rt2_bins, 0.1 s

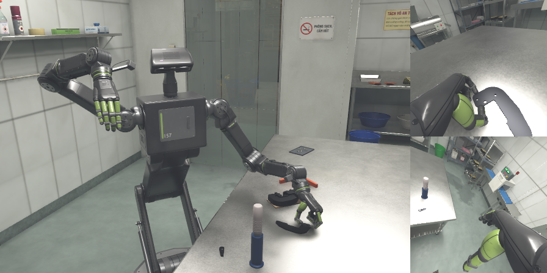R 385 -304 472, 0 0 -100, 100 0 0, 96, tips 15 -12 123, 21 106 124, 4 106 125, -13 107 122, -28 104 102. L 544 367 -3, 17 -38 -91, -91 -41 0, 17, tips 18 -24 107, 17 -67 108, 7 -45 62, -11 -43 56, -21 -42 51. Base. Camera 1484 -442 749, -88 36 -30, 39 92 -2

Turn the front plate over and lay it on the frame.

0 128 128 128 128 128 128 0 128 128 128 128 128 128 128 128 128 128 128 128 128 128 128 130 127 128 128 128 116 248 128 128 128 128 128 128 128 128 128 128 128 128 128 128 128 128 128 128
